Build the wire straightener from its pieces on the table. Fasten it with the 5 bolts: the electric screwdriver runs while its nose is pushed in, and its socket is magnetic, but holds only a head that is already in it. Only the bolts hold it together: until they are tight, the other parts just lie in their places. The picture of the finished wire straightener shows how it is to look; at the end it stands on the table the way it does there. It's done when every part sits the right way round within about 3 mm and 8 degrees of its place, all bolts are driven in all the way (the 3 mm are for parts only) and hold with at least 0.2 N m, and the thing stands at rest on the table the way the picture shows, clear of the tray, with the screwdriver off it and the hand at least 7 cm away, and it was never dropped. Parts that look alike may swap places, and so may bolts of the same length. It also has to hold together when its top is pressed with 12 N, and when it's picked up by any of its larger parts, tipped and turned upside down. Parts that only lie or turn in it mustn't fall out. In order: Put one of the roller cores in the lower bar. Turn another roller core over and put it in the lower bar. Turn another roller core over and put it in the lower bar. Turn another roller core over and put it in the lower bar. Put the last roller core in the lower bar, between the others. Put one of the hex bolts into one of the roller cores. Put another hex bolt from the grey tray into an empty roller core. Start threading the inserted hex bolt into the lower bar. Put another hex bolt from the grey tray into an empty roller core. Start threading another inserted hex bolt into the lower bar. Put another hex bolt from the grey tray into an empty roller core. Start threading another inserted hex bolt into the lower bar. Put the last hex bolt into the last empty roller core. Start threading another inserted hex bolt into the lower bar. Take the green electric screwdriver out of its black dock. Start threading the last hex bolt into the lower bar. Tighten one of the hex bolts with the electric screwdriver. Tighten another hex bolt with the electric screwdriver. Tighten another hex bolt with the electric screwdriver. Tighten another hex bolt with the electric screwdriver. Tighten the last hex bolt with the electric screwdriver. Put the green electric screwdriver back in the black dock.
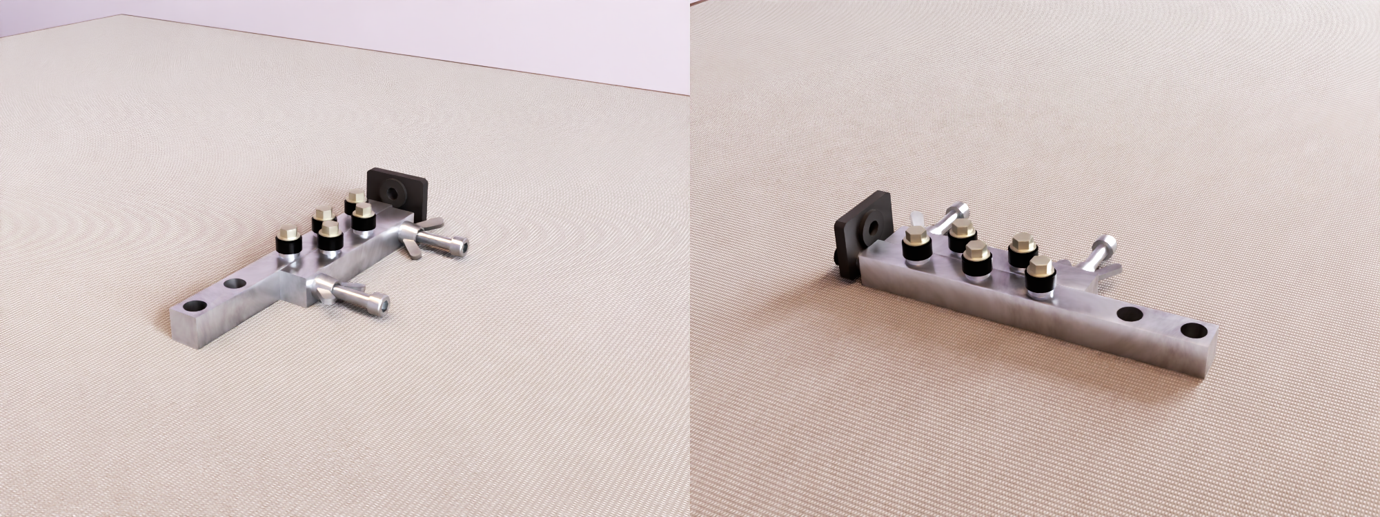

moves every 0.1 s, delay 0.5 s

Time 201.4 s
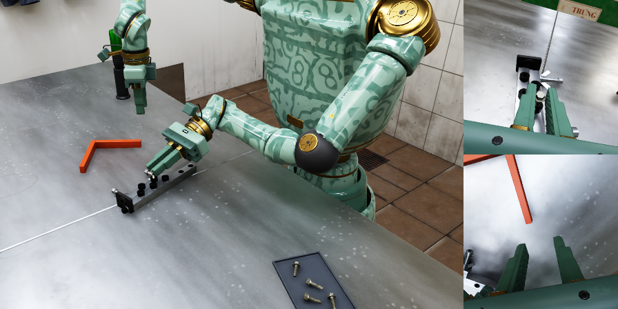C531 R440628526501600501496499600034e441545593 L454641471432535436432501573014e543618455

L501501500
hold
hold
hold
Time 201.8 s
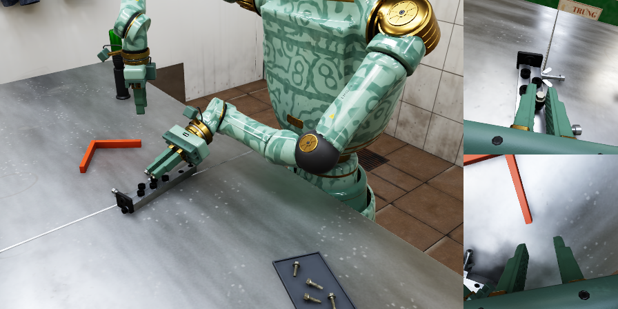C531 R440628526501600501496499600034e441545593 L454642471432535436432501573014e543618456

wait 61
L501501500
hold
hold
L500501500
hold
L500501499
L501501499
hold
L502501499
hold
L501501500
L500501500500499499515
L500501500500499499506
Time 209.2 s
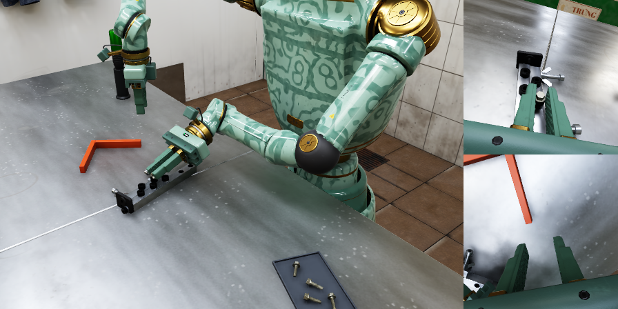C531 R440628526501600501496499600034e441545593 L454642471431535436432500573014e543618456

hold
hold
L501498501
L502496501
R501499498500499500500 L503492502
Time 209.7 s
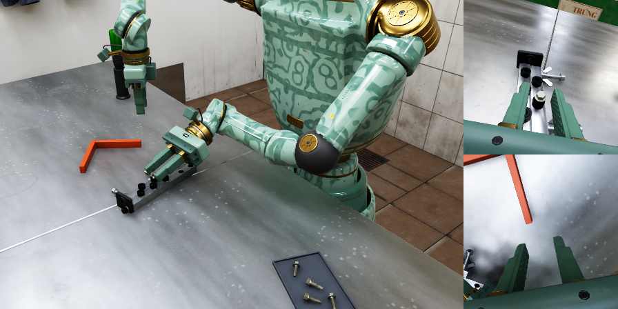C531 R440628526501600501496499600034e441545593 L454643471432535436432501573027e543618456

R502500494500497500500 L505487504
R505501486500494500500 L508483503501501499500
R508503477500489500500 L513482500504502497500
R510504467500485500500 L518485493507503493500
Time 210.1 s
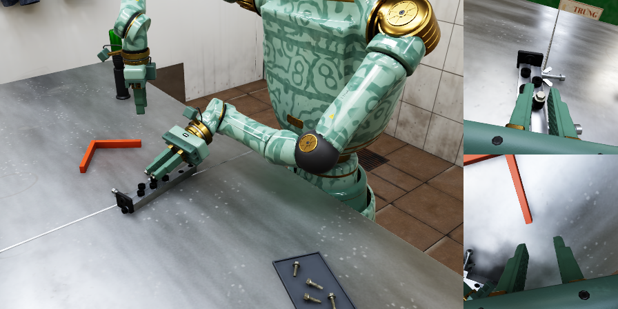C531 R440628526501600501496499600034e441545593 L454642471432535436431501573020e543619456

R511505459500481500500 L524489484510505488500
R512505454499479500500 L527493475512506484500
R514506452499478500500 L529497469514507481500
R514506451499478500500 L530498468515508479500
